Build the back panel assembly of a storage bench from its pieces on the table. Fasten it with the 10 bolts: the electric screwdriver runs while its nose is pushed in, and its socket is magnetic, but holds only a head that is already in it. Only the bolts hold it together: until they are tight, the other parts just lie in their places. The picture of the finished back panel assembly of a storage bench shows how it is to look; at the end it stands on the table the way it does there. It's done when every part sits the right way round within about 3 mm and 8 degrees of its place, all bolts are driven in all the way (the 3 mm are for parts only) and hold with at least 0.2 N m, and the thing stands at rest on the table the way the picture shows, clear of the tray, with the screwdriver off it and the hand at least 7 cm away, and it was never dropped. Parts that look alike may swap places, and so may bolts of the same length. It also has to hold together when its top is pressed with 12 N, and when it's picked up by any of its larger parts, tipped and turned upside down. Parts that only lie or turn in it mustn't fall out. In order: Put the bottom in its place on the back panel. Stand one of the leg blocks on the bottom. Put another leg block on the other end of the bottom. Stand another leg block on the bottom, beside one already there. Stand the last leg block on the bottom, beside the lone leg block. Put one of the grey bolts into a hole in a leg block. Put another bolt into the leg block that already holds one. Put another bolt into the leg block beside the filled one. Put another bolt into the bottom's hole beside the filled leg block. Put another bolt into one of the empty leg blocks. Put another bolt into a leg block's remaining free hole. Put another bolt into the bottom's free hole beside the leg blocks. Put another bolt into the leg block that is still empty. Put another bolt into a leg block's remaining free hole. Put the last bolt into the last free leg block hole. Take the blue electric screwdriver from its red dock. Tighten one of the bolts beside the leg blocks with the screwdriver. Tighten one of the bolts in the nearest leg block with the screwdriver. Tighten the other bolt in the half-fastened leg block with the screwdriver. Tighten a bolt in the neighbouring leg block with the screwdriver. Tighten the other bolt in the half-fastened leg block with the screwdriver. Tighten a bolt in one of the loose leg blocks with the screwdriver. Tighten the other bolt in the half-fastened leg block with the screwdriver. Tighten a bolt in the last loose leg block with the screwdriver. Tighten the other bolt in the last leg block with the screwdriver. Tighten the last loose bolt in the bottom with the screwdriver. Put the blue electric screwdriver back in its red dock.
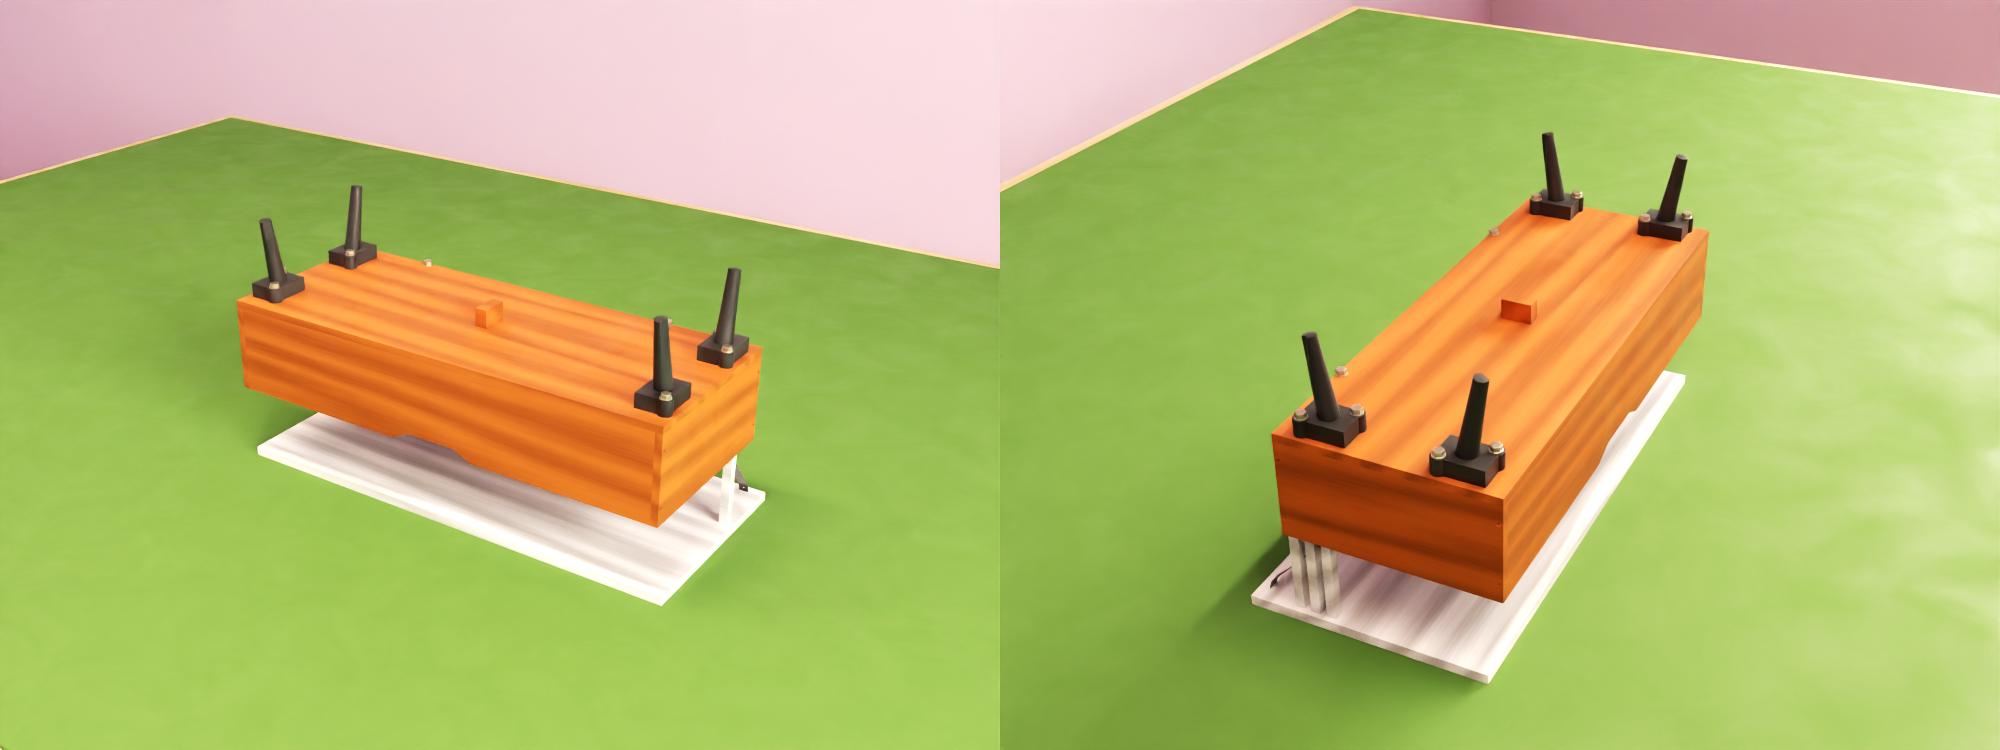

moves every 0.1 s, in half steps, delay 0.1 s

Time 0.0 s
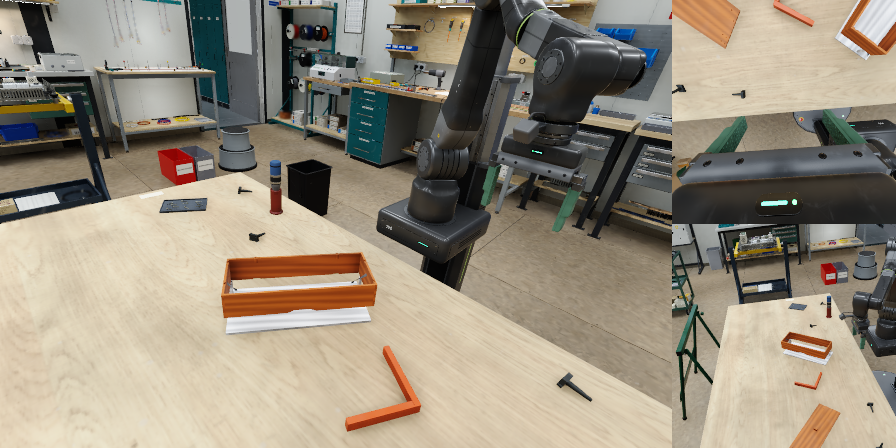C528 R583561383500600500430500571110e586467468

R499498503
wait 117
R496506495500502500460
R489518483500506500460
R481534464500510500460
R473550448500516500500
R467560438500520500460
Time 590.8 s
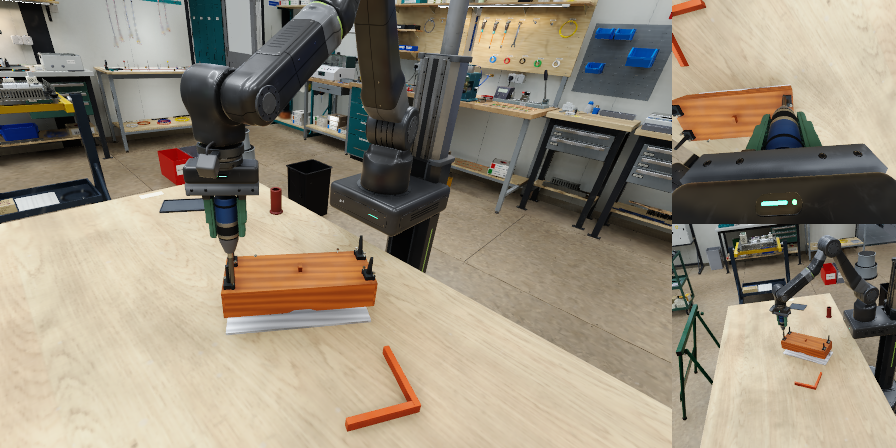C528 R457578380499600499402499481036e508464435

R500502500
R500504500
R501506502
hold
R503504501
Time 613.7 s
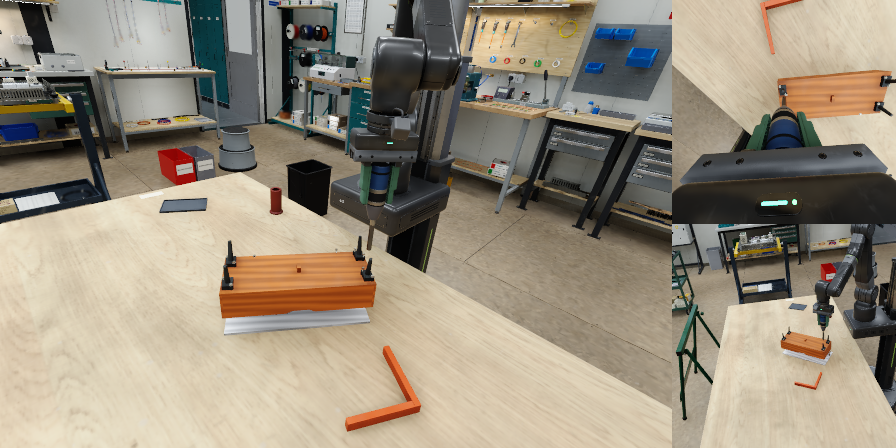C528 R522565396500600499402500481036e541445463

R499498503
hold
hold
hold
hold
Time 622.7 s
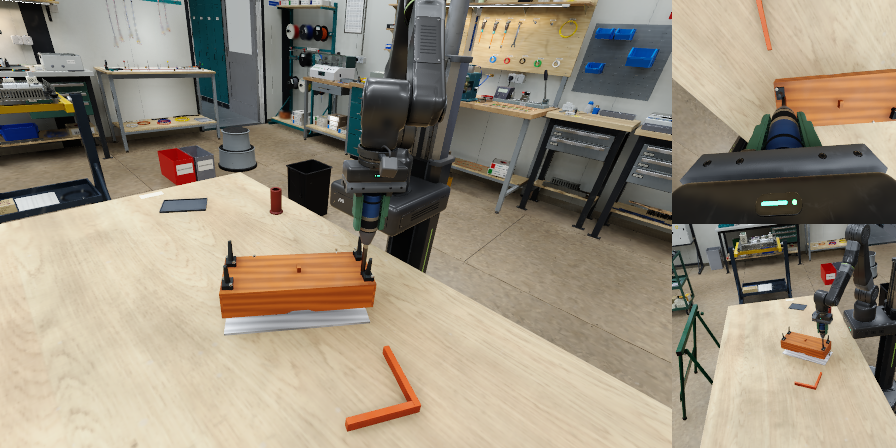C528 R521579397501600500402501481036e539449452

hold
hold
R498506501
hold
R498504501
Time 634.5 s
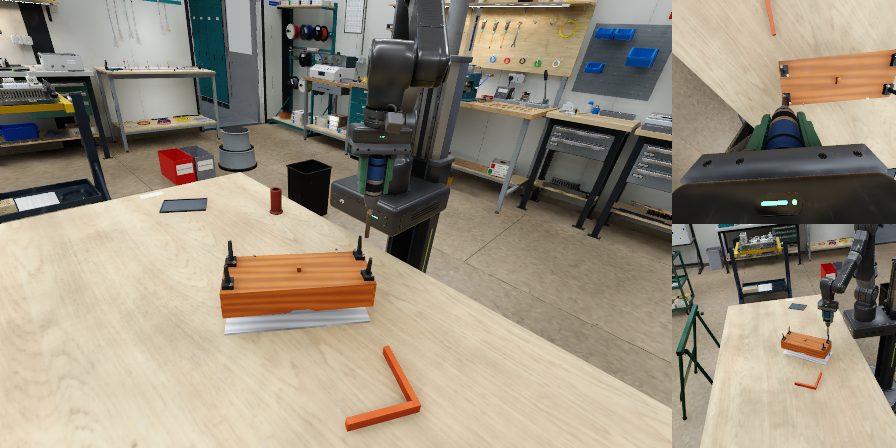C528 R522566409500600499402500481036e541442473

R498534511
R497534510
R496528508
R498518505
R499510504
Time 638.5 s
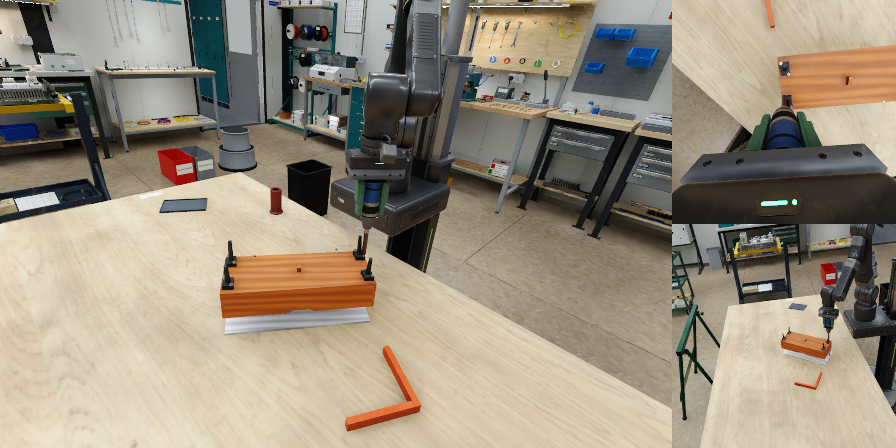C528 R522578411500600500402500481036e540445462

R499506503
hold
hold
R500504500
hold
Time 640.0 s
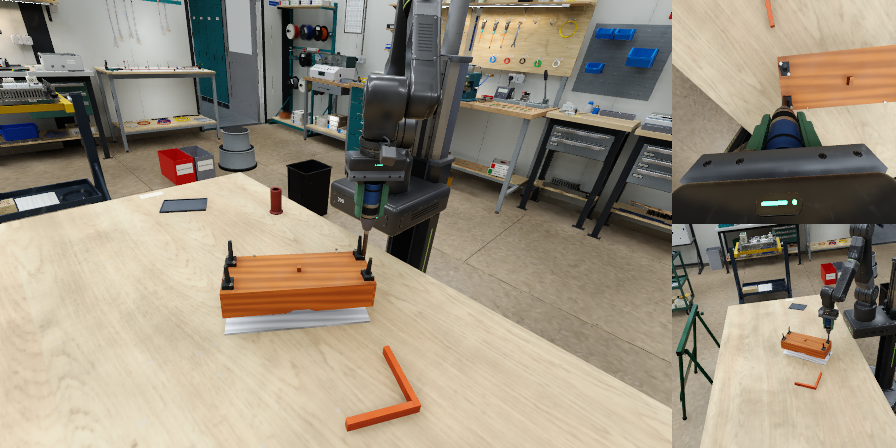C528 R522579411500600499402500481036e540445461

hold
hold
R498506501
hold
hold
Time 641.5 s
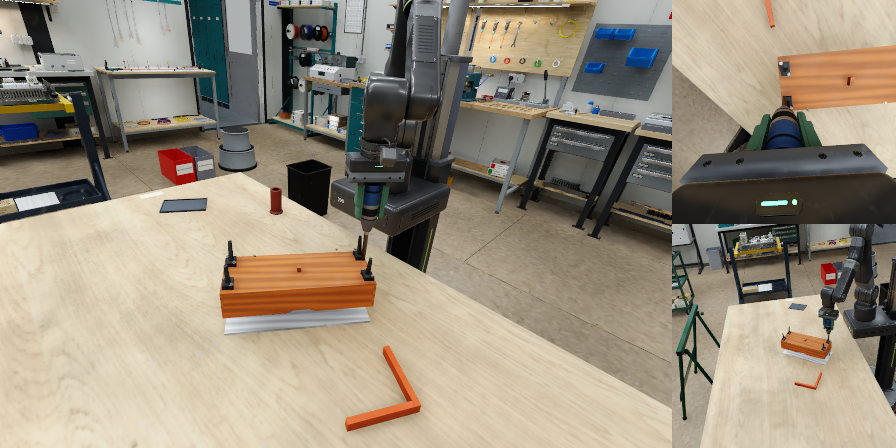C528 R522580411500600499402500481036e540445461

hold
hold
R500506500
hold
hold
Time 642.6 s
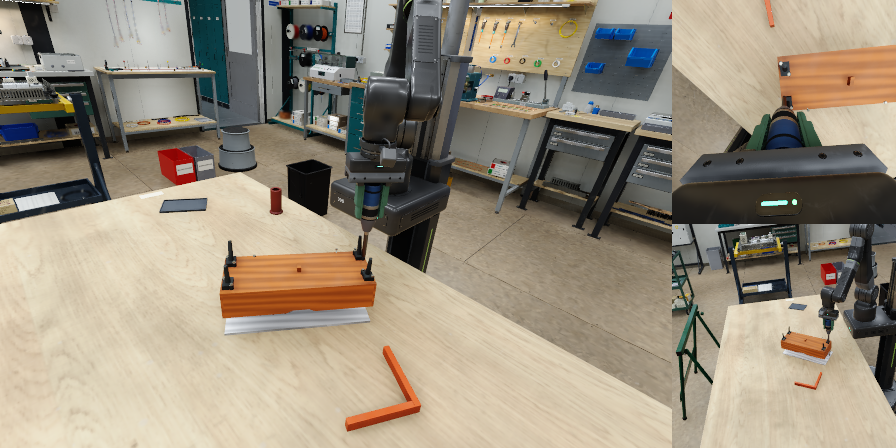C528 R522580411500600500402500481036e540446460

R494506483519500493500
R491508476525500493500
R492508471529500492500
R491510469531500491500
R492510471529500492500
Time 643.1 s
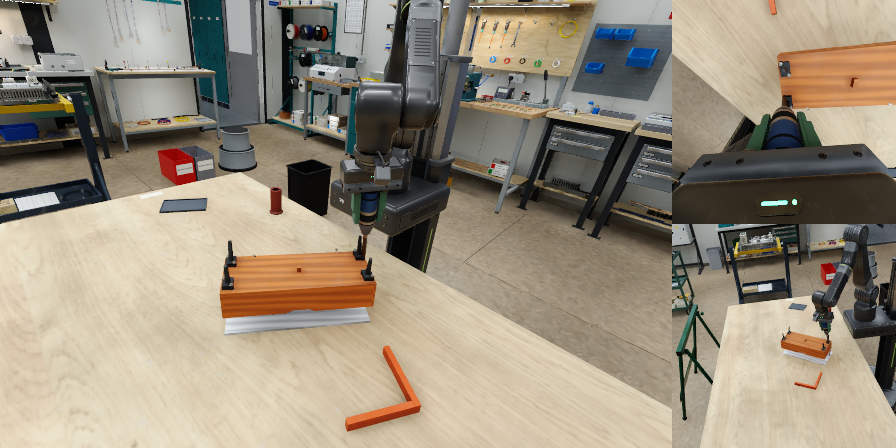C528 R520580405507597523402511482036e537453443

R494510477523500494500
R495500487512500498500
R497482499496500501500
R502460510482500504500
R506442521477500506500
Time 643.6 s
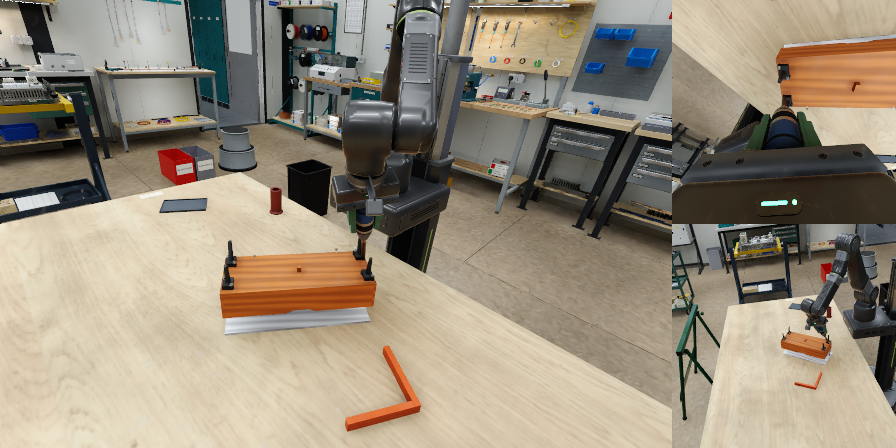C528 R519580400510592537403517484036e536457436

R506440528471500508500
R502442535467500510500
R494456543469500509500
R486476550472500506500
R486492543481500505500
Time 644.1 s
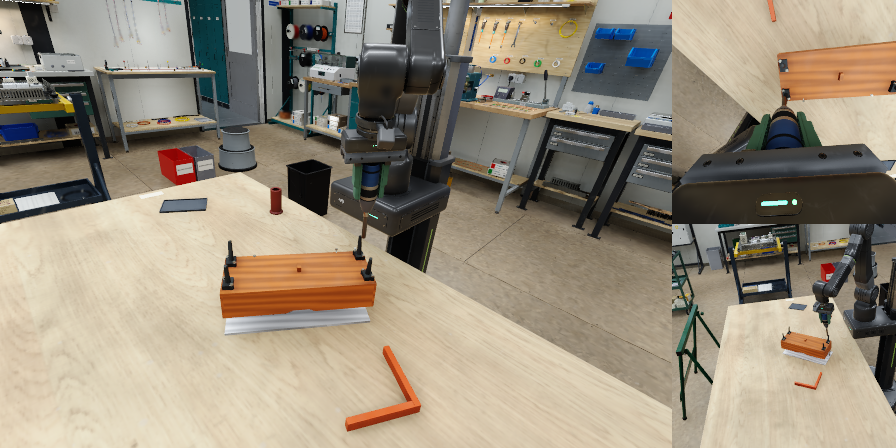C528 R519566409502600508402504481036e540443470

R489498529489500504500
R495498515494500502500
hold
hold
hold
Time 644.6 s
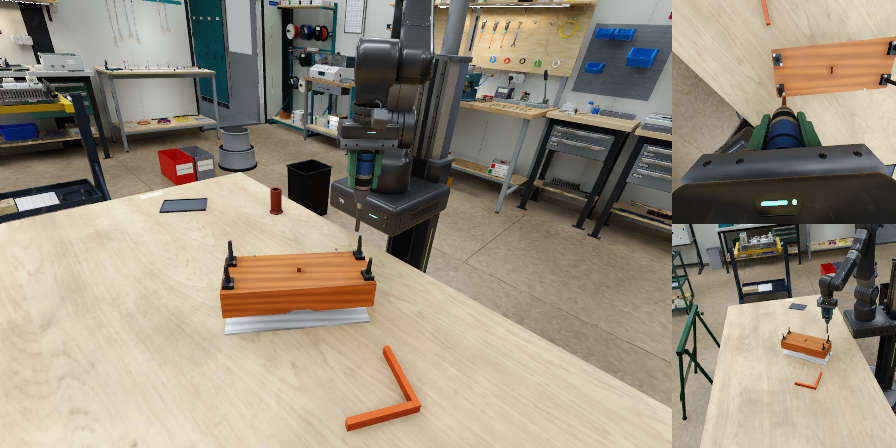C528 R517565415500600500402500481036e540442477

hold
hold
hold
hold
hold
R499498503
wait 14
R499508503
R498526507
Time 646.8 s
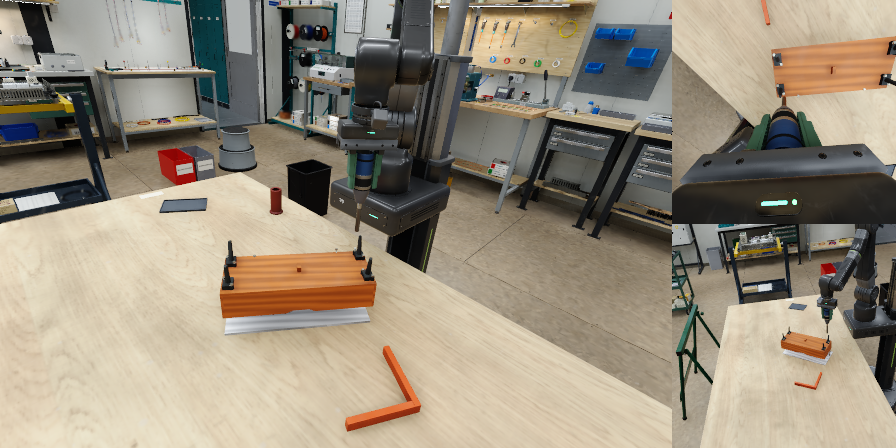C528 R517566415500600500402500481036e540442477

R499538509
R499536504
R501526502
R501516502
R501510502
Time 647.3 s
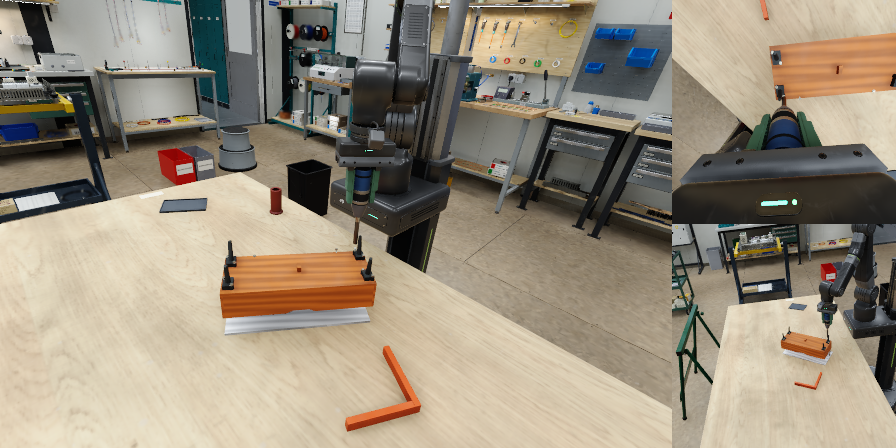C528 R517575416500600500402500481036e539443469

R501506502
R501504502
R500502500
R502502499
R502504499
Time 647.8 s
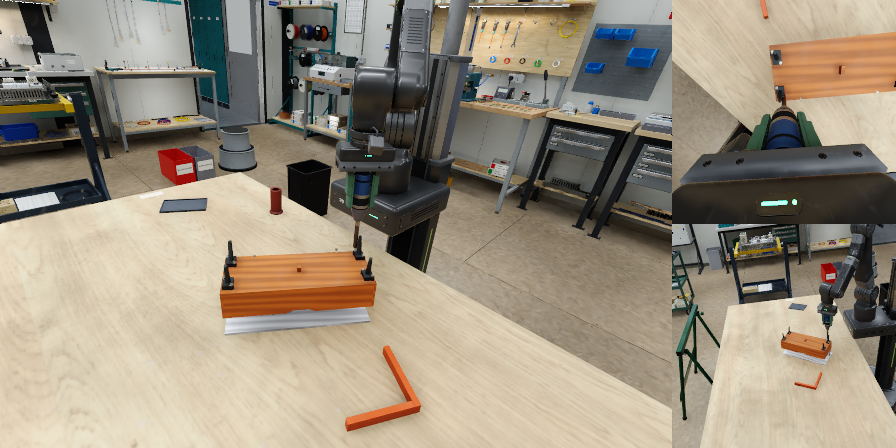C528 R517577416500600500402500481036e539444466

R501504502
R500504500
hold
hold
R499500503
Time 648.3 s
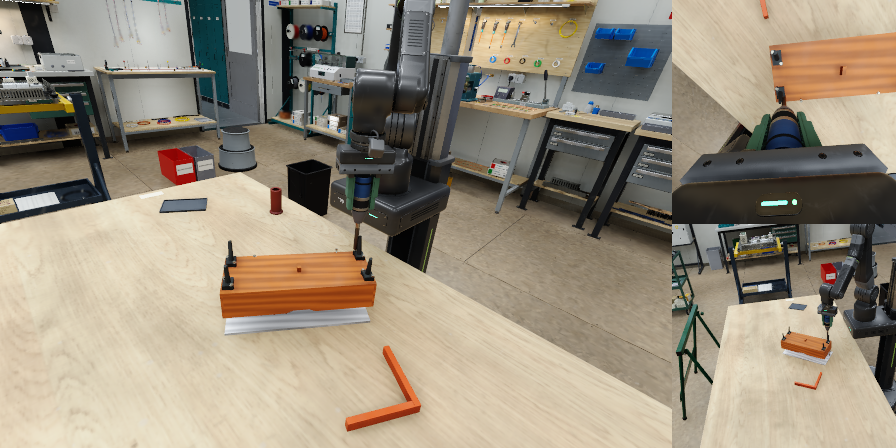C528 R517578416500600500402500481036e539444465

hold
hold
hold
R501504502
hold
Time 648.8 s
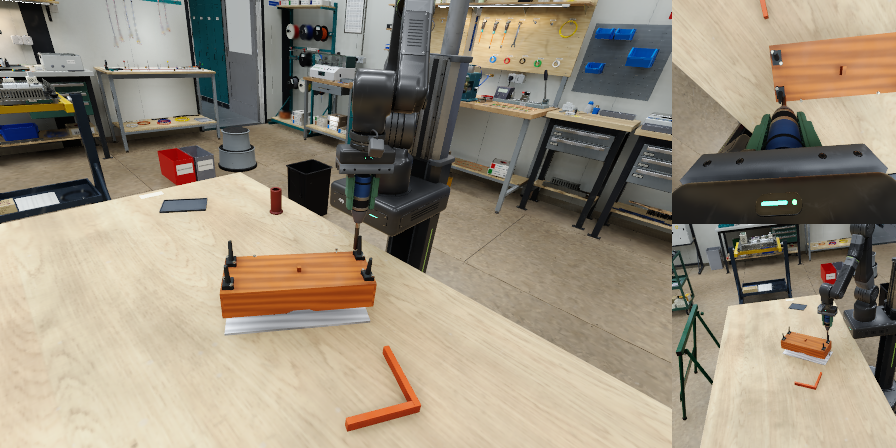C528 R517578416500600500402500481036e539444466

R498504501
R498504501
hold
R501504502
R501506502
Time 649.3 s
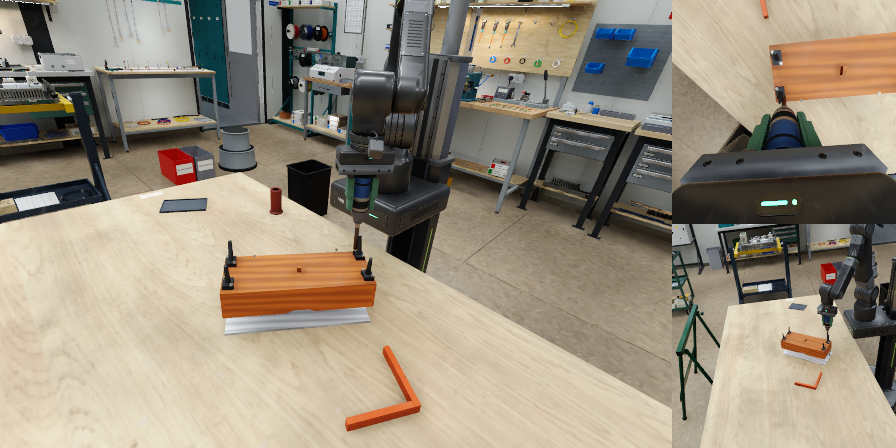C528 R517578416500600500402500481036e539444465

hold
hold
hold
hold
R498506501
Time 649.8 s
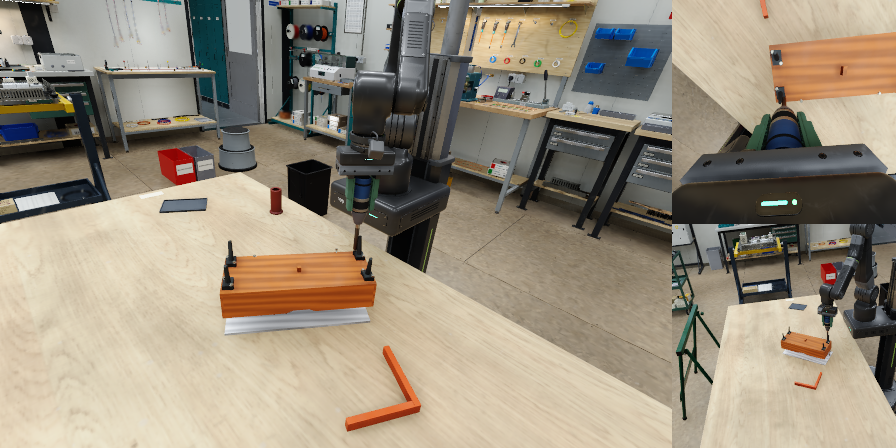C528 R517578416500600500402500481036e539444465

hold
hold
hold
hold
R501506502
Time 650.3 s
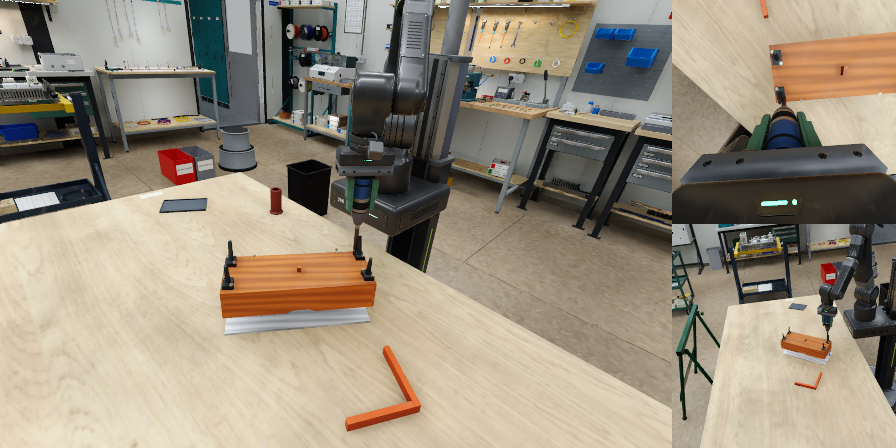C528 R517579416500600500402500481036e539444464

hold
hold
hold
R498506501
hold
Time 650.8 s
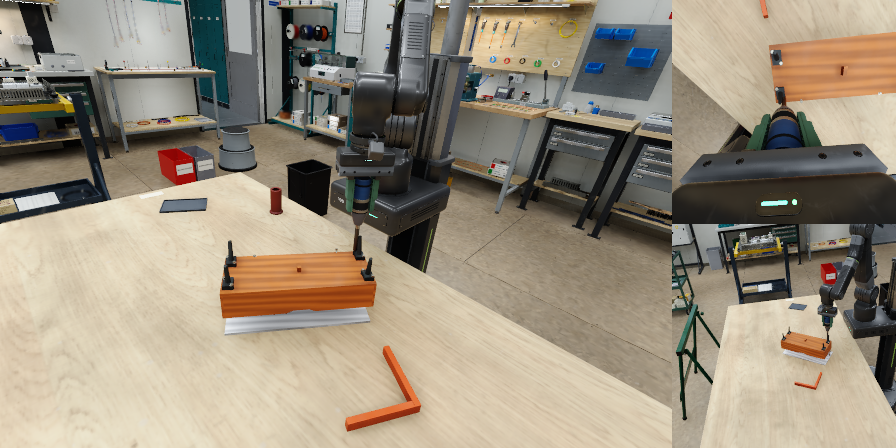C528 R517579416500600500402500481036e539444464

hold
hold
R501506502
hold
hold
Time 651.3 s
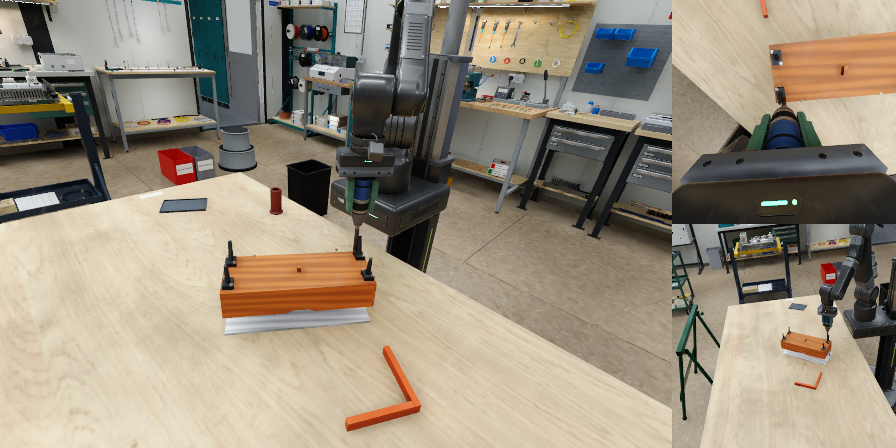C528 R517579416500600500402500481036e539445464

R498506501
hold
R499506503
hold
R501506502
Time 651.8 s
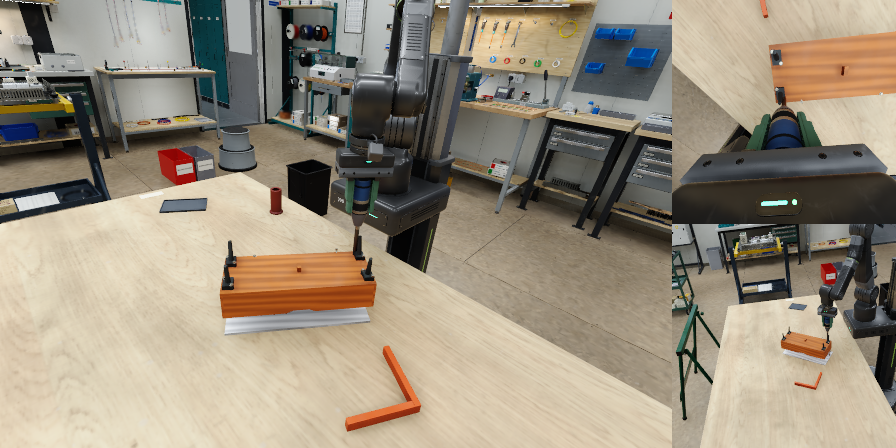C528 R517580416500600499402500481036e539445464

hold
hold
R498506501
R498508501
hold
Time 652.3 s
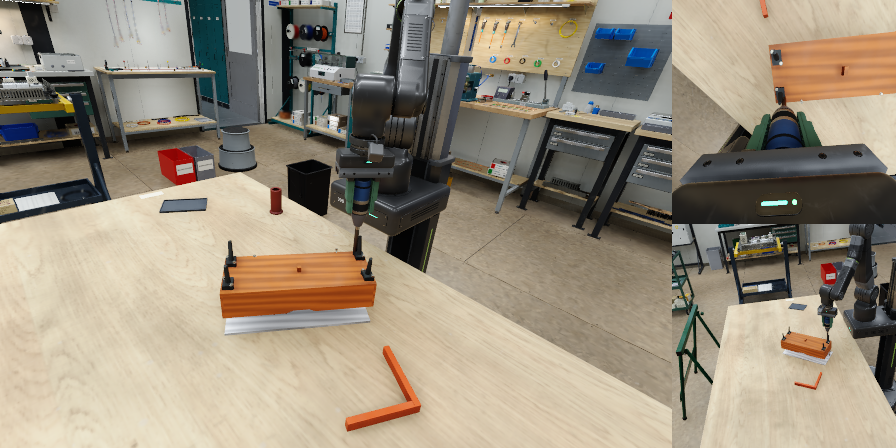C528 R517580416500600500402500481036e539445463

hold
hold
hold
hold
hold
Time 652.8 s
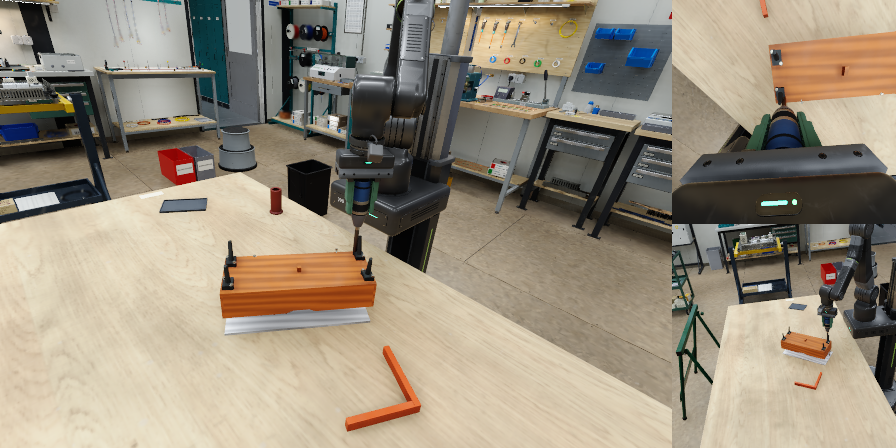C528 R517580416500600500402500481036e539445463

R499508503
hold
hold
hold
hold
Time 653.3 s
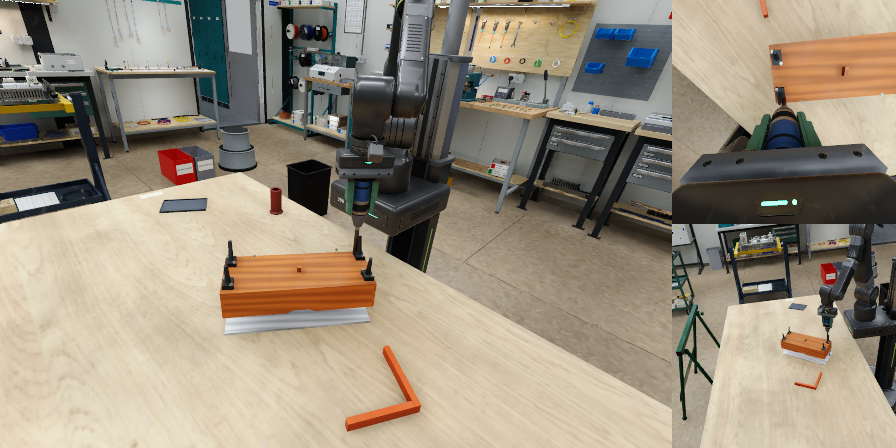C528 R517580416500600500402500481036e539445463

hold
hold
hold
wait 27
R498506501500500500500
R492506503498500494500
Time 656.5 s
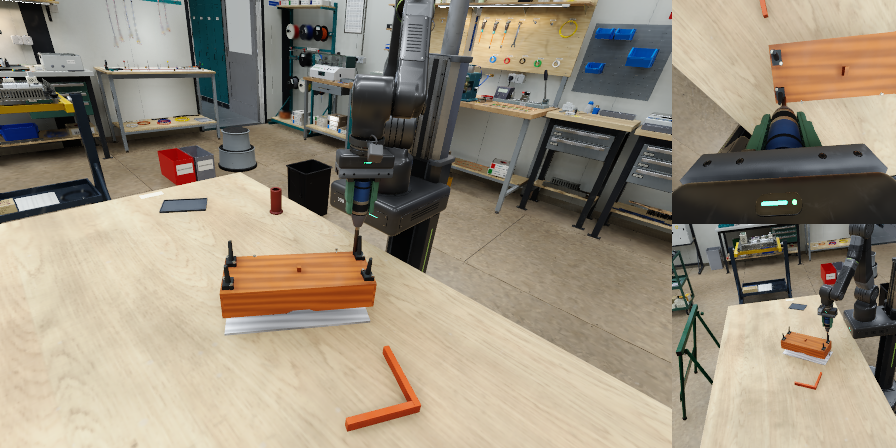C528 R517580416500600500402500481036e539445463

R487506505495500485500
R477506506494500477500
R473506508492500471500
R469508509491502469500
R469508509491502469500
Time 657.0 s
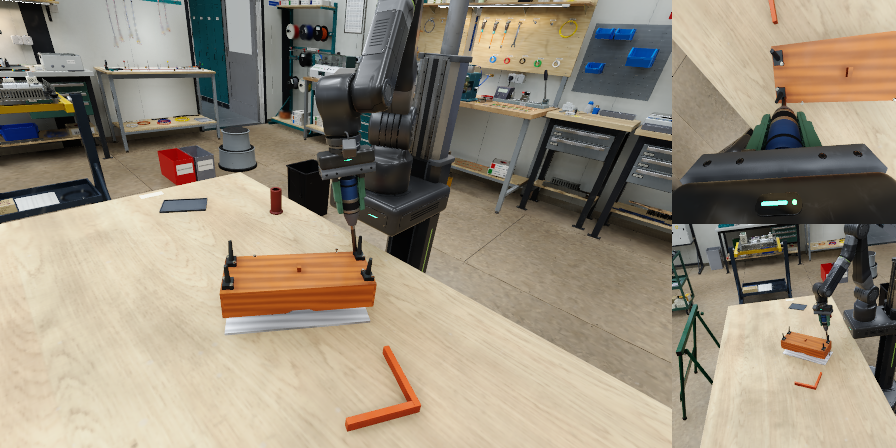C528 R512580417521598494404519480036e532445462

R472508506493500475500
R479504506494500483500
R491488503
R501470502500502511500
R511450502506500521500
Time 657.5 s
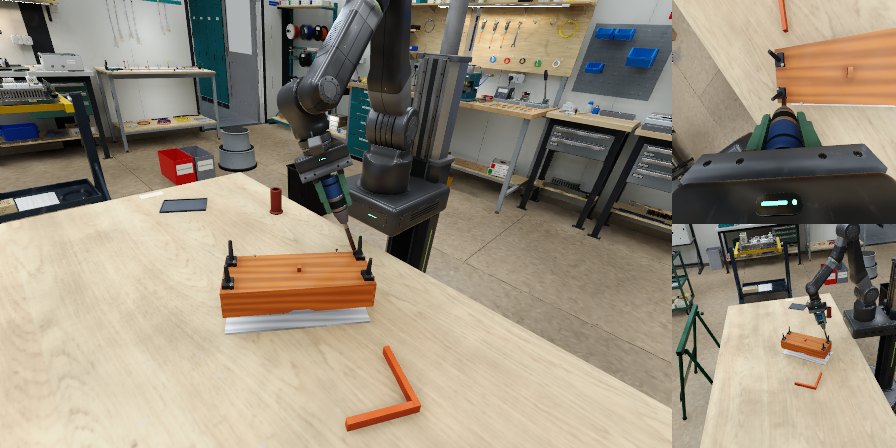C528 R507578418536593489408533479036e524447462

R517438500508500527500
R514442497509500531500
R504456494510500533500
R493474492506500530500
R486490490504500524500
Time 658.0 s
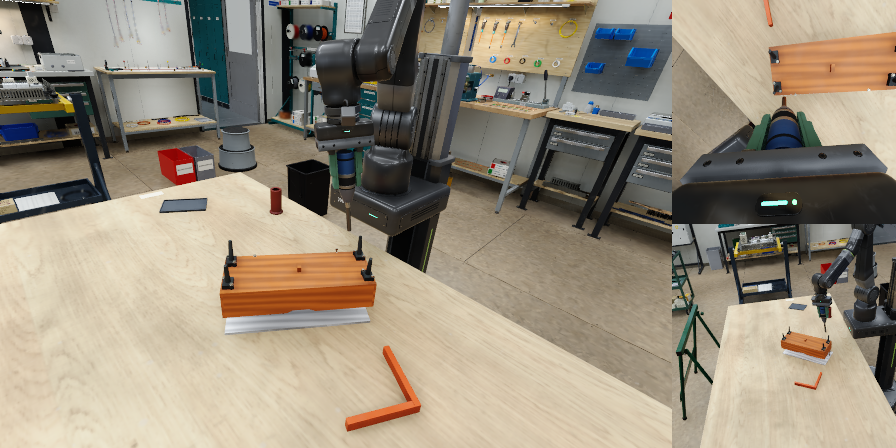C528 R509566417510599497402510481036e536442475

R487498492504500516500
R492500496503500508500
R496500499501500504500
hold
hold
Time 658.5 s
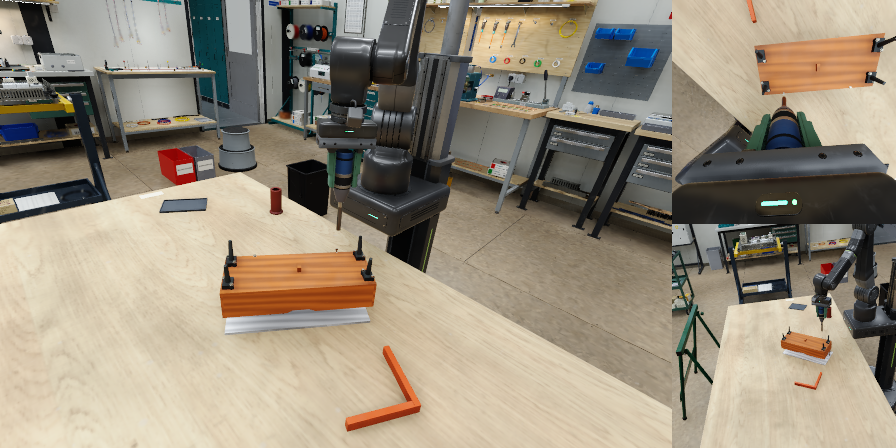C528 R507566416500600499402500481036e538442474

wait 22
R501498502
R500512506
R502532510
R502542510
R499542504
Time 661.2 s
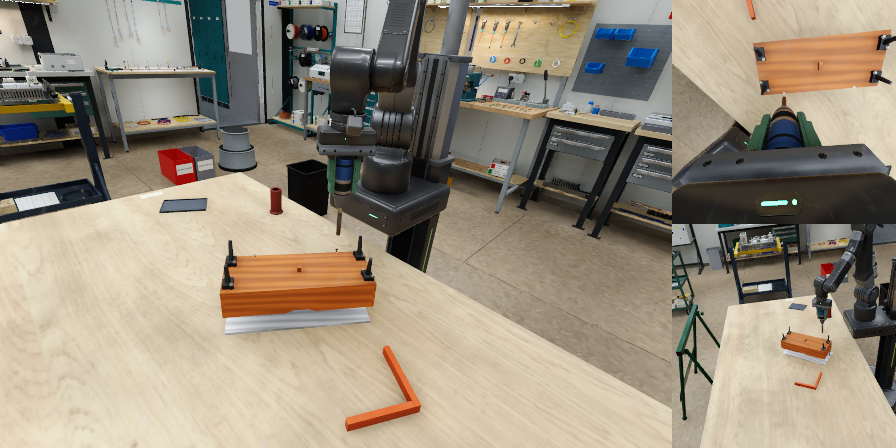C528 R507571417500600499402500481036e537443472

R499532503
R501520502
R501510502
R501506502
R499504503
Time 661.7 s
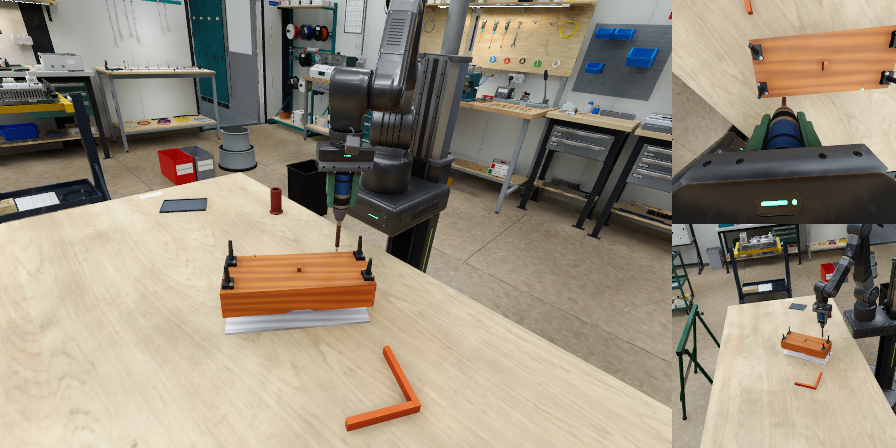C528 R507578417500600499402500481036e535444465

R499504503
R500502500
R500502500
R500504500
R500508500
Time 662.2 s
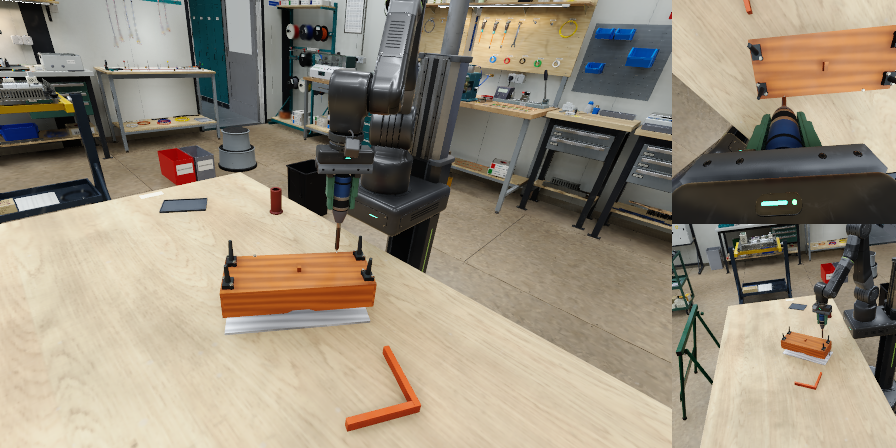C528 R507579417500600499402500481036e535445463

hold
hold
hold
hold
hold
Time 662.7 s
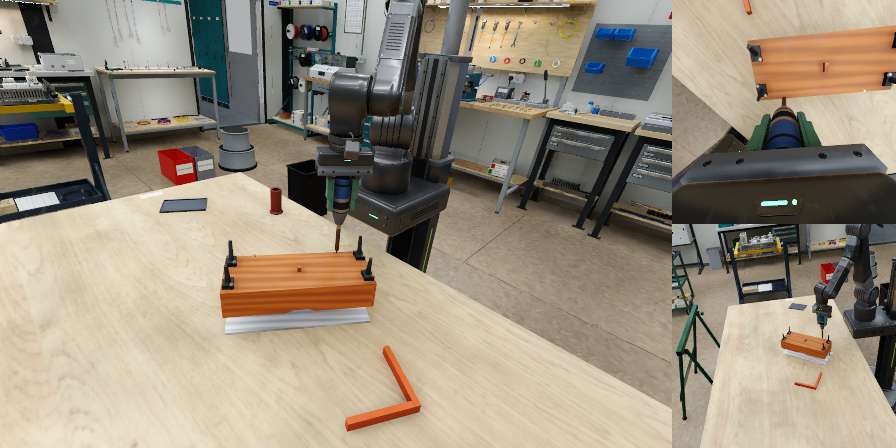C528 R507580417500600499402500481036e535445462

hold
R499504503
hold
R501504502
hold
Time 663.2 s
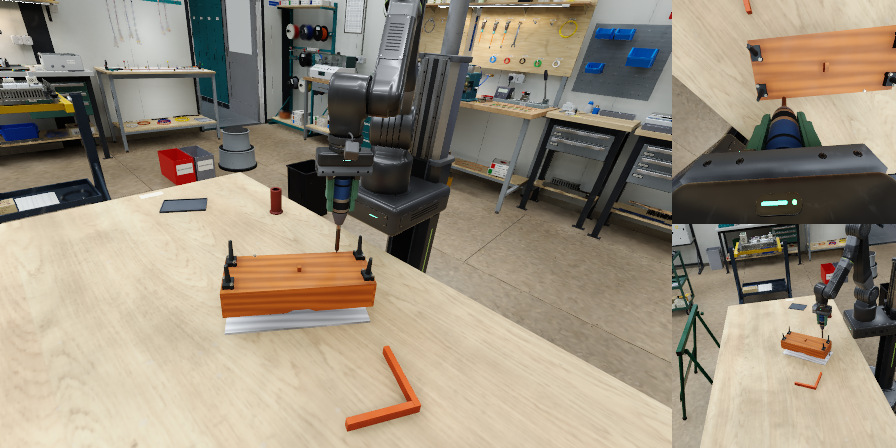C528 R507580417500600499402500481036e534445462

R501504502
hold
R498506501
hold
hold
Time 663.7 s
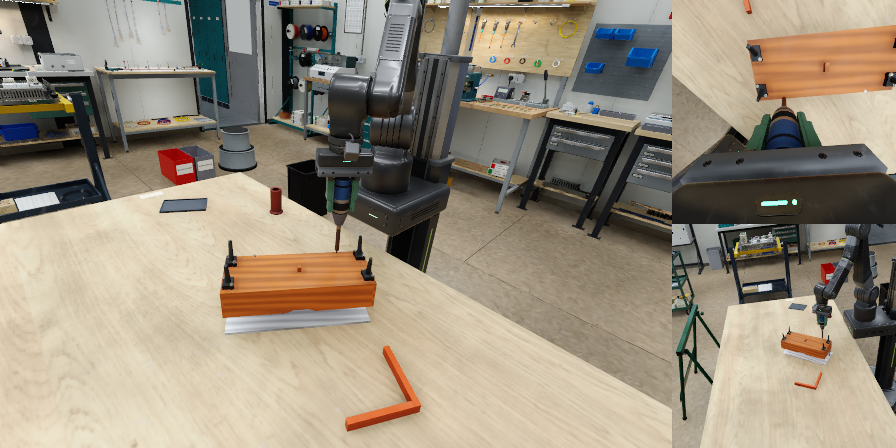C528 R507580417500600499402500481036e534445461

R501504502
hold
R499506503
hold
hold
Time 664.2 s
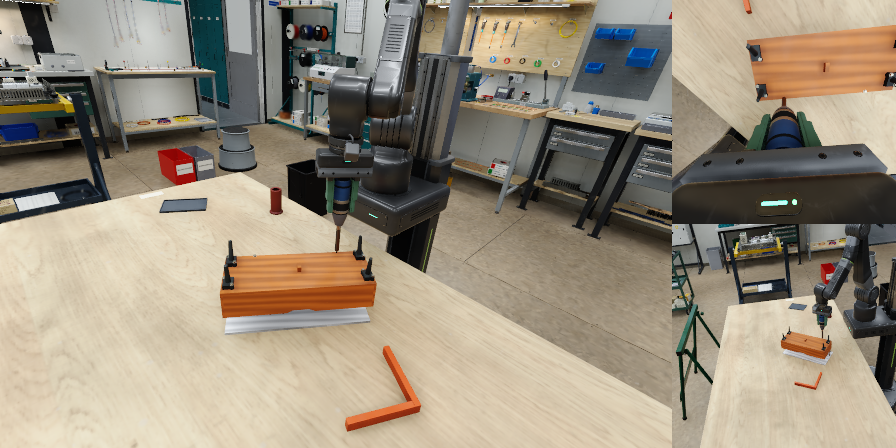C528 R507581417500600499402500481036e534446461

hold
hold
hold
R501506502
hold
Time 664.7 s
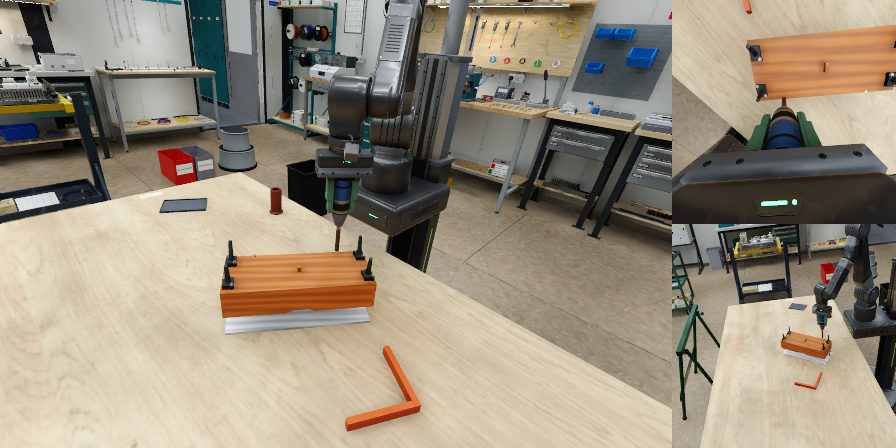C528 R507581417500600499402500481036e534446461

hold
hold
hold
hold
R499506503
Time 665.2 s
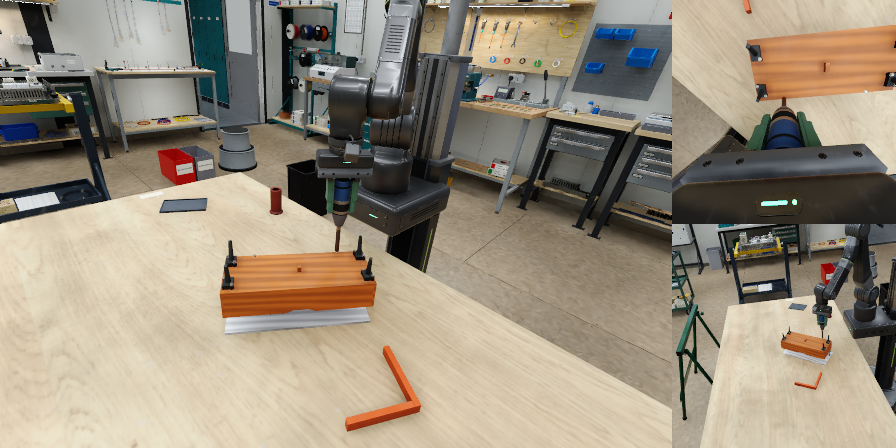C528 R507581417500600499402500481036e534446461

hold
hold
hold
hold
R500506500
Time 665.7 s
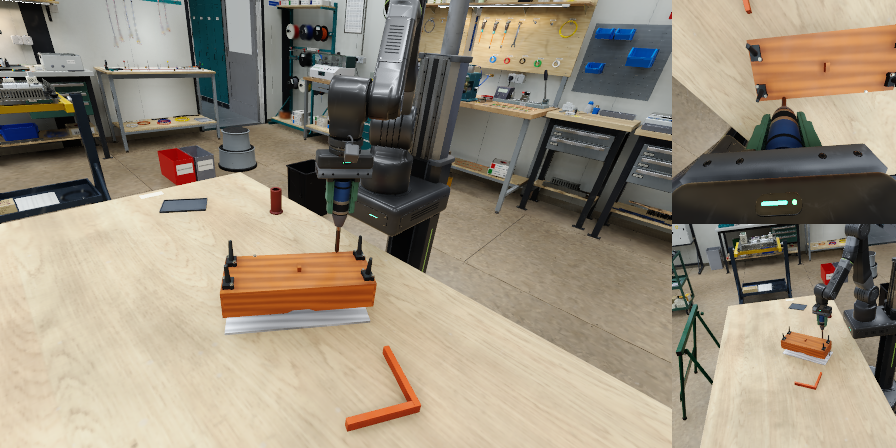C528 R507581417500600499402500481036e534446461

hold
hold
hold
R499506503
hold
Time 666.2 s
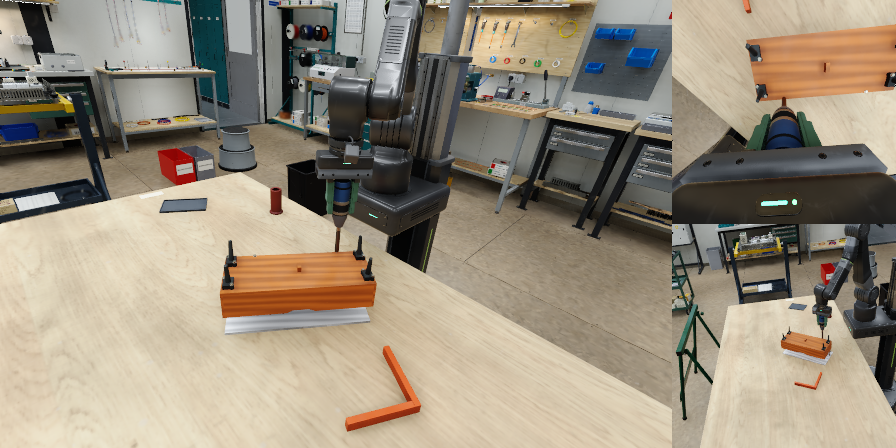C528 R507582417500600499402500481036e534446460

hold
hold
hold
hold
R501506502
